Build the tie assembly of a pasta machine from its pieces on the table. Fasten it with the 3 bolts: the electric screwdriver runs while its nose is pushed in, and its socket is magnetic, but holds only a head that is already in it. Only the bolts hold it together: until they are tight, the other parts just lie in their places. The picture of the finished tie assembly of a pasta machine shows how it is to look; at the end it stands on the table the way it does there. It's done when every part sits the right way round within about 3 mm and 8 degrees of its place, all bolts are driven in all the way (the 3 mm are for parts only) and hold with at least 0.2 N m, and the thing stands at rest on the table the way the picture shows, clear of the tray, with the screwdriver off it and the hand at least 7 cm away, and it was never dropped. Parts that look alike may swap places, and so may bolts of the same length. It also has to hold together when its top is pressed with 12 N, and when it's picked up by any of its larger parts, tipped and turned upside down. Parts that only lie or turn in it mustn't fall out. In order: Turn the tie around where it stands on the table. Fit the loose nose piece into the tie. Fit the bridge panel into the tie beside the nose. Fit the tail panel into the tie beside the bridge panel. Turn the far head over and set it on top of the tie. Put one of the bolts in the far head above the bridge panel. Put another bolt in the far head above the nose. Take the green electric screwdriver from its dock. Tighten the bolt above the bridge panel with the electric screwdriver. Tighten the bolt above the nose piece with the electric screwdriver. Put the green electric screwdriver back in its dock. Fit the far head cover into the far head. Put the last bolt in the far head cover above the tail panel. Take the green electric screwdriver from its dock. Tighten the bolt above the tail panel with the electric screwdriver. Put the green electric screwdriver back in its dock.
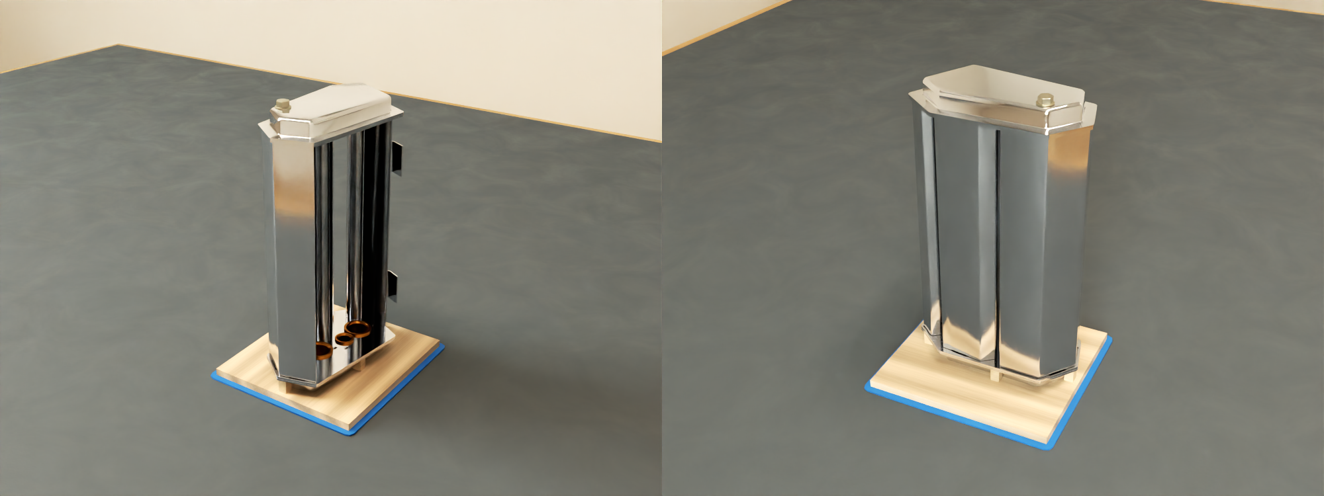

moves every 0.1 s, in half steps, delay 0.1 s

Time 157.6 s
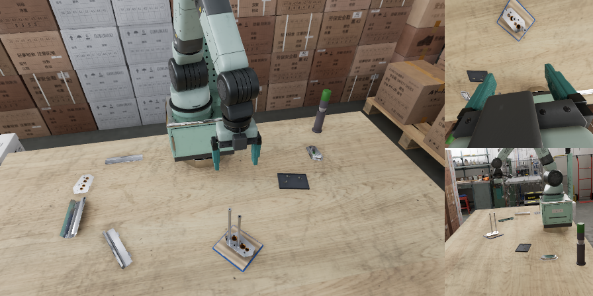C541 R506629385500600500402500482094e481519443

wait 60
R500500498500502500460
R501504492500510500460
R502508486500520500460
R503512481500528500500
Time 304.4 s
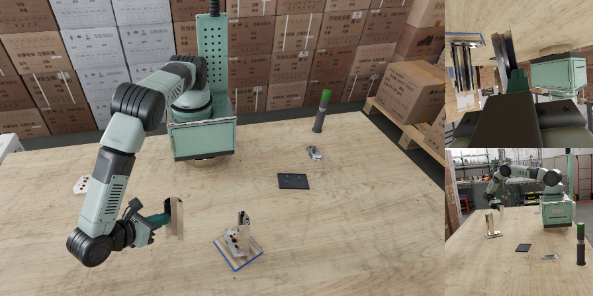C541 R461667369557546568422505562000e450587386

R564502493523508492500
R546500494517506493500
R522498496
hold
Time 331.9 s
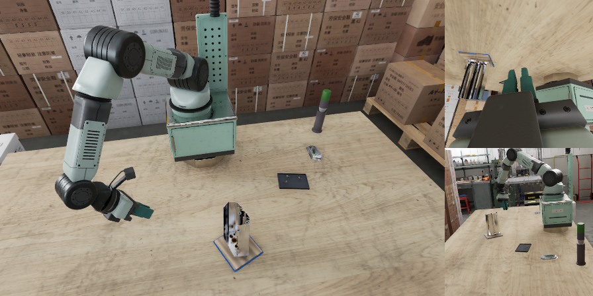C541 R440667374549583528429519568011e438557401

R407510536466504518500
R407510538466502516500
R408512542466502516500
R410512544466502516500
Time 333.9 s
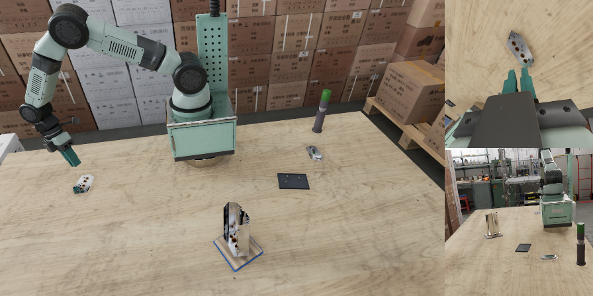C541 R357677437530594484418534545011e390558454

hold
R500500500
hold
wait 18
R498506500497500494500
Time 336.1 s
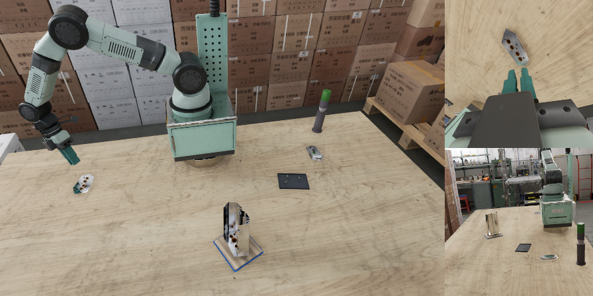C541 R356677439530594484417534545011e389559455

R496512501492500487500
R496520503488502478500
R496524503485502472500
R496526503483500468500
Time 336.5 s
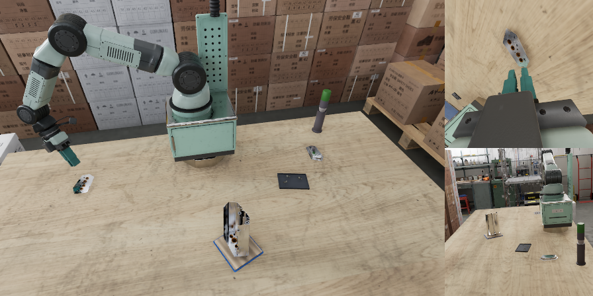C541 R355681439544587477424550542011e383569460

R496526503480500467500
R496526503481502469500
R496526503481502469500
R496524501483502468500
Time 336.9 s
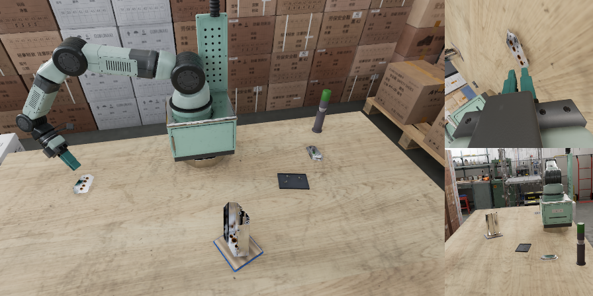C541 R355687440563569465439572534011e377590467

R494522501485502470500
R496522503488500478500
R500522502492500487500
R502524498495500493500
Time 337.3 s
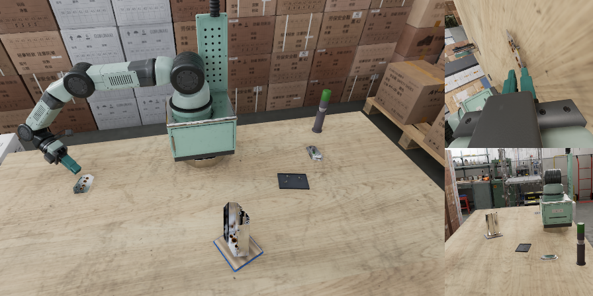C541 R354691440573555460452583527011e375607470

R502524498
R502518498
R502506500
hold
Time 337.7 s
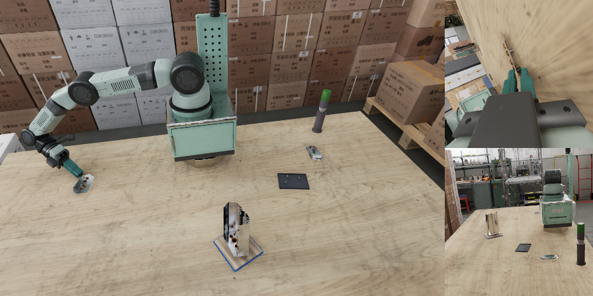C541 R354695440574553459454585526011e376616470

hold
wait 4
R500502500
hold
R500502500
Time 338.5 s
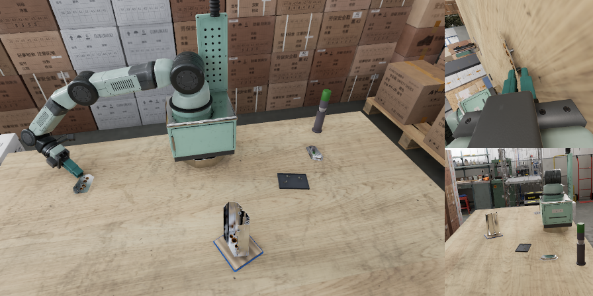C541 R354695440574553459453585526011e376615470

R498502500
R500502500
R500502500
hold
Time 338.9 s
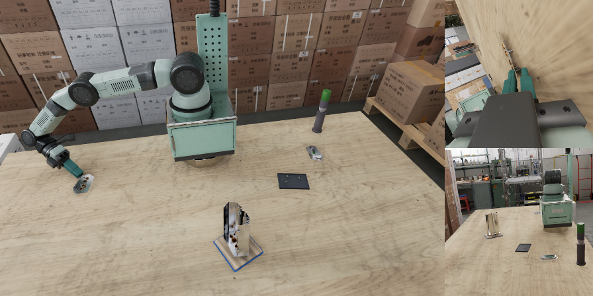C541 R354696440574553459454585526011e376616470

R500502500
R500500500
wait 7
R506500497
R513498496
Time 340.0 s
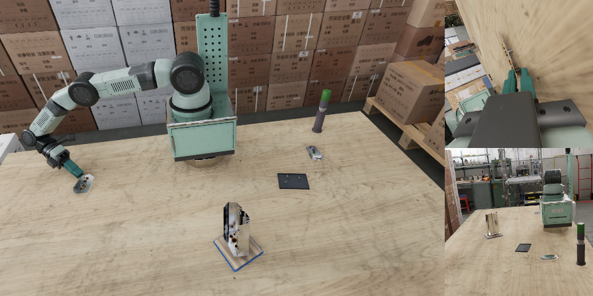C541 R355696440574553459454585526011e376615470

R517498493
R517498491
R514498489
R515500491500500500489
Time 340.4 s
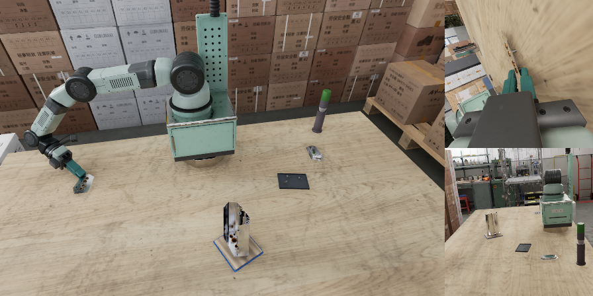C541 R358695438574553459454585526011e376611469

hold
hold
hold
hold
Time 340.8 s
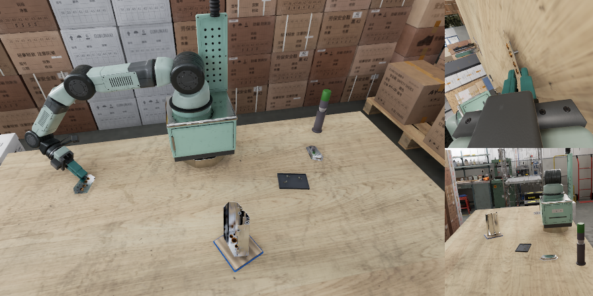C541 R359695438574553459453585526011e376609469

hold
hold
R498500500500502500500
hold
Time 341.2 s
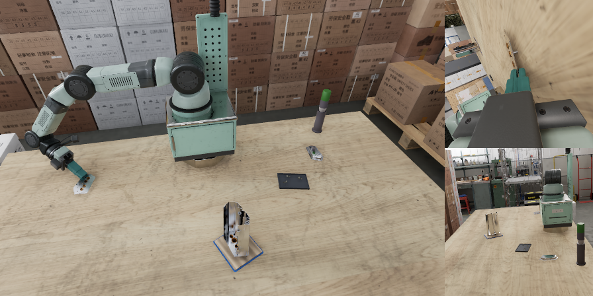C541 R359695438574553459454585526003e376609469

hold
hold
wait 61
R500498500
R500492500
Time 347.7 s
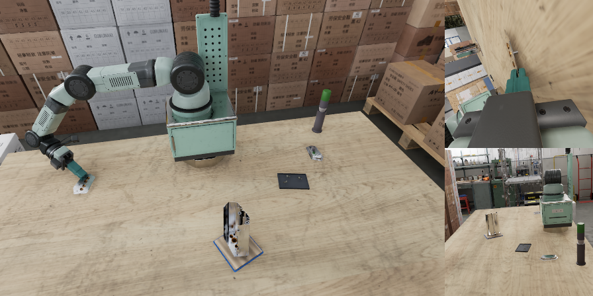C541 R359695438574553458454585526003e376609469

R500484500
R498474500
R498462500
R498444498502500502500
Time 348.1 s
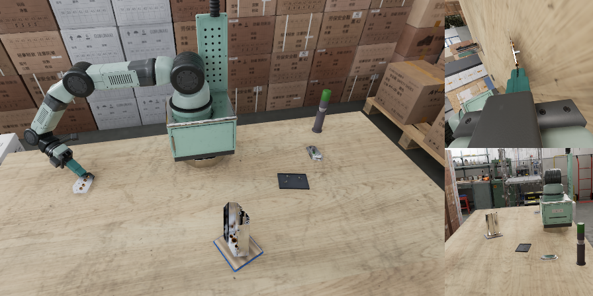C541 R359691438574553458454585526001e375605469

R492428491507498505500
R484420476518496511500
R480422463525496516500
R478424455530494519500
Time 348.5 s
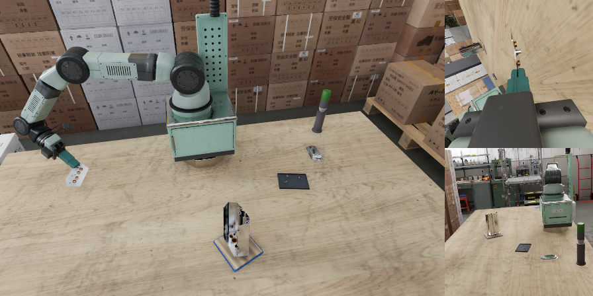C541 R357675434571561464449579533001e378585463

R482432454532494519500
R490440453532496519500
R498450452530498521500
R506454448530500521500
